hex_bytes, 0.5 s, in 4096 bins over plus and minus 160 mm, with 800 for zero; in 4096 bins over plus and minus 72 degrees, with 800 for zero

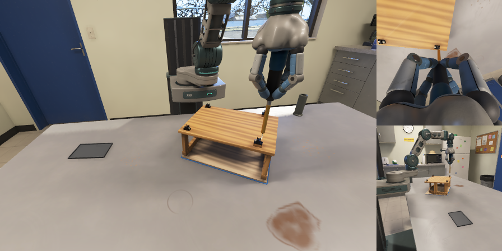R 198 147 403, 2 100 -4, 41 -5 -91, 16, tips 0 -17 154, 17 0 155, 0 18 155, -17 0 155. Base. Camera 448, -2 51 86, 100 4 0

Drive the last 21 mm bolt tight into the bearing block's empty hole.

8087F8886800800800FE1800800800800800800800800800800800800800800800
